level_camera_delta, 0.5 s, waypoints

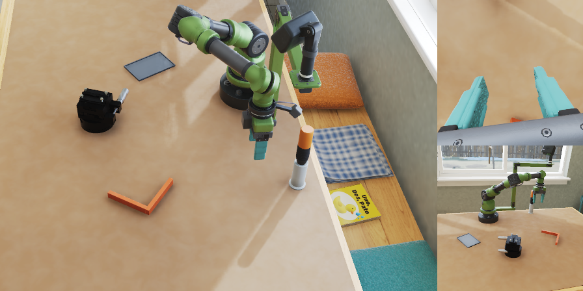R 154 1188 1207, 0 100 0, 14 0 -99, 60. Camera 1354, 3 70 71, 100 -4 0

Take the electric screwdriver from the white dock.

R517501502
